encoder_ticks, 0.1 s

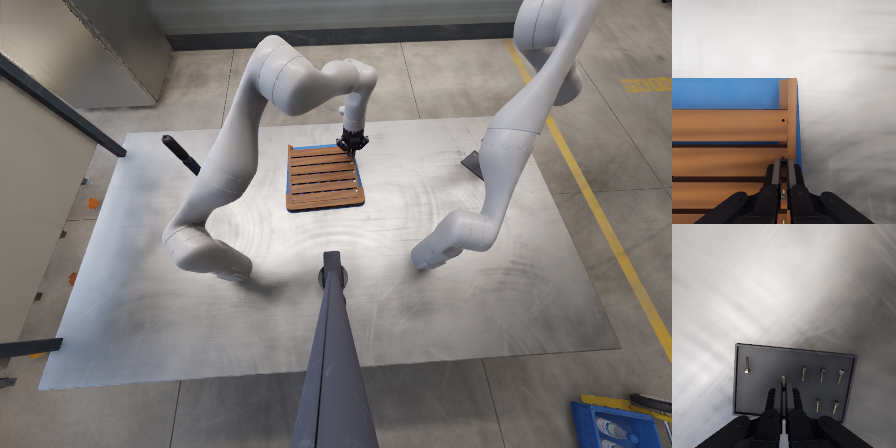R joints -16 48 40 96 -39 51 25, 438 -651 50, 0 0 -100, -74 -67 0, 2. L joints 52 55 15 67 -14 60 -38, 492 -102 60, 0 0 -100, 5 -100 0, 5. Camera -104 -3 800, 36 -2 -93, -6 -100 0
1865,2597,2507,3146,1606,2623,2335,2,2640,2670,2222,2813,1883,2727,1611,5

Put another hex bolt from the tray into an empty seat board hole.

1874,2550,2507,3149,1640,2660,2357,1,2641,2671,2222,2816,1883,2724,1611,20
